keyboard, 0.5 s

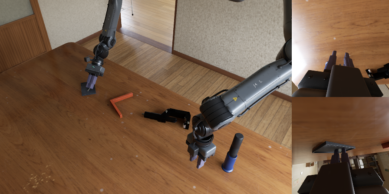R -322 882 1091, -30 67 -68, 92 -1 -40, 11. L 186 785 527, 0 100 1, -56 -1 83, 27. Base. Camera 1664, 0 66 75, 100 0 0

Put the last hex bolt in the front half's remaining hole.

R> r25 s1 x11
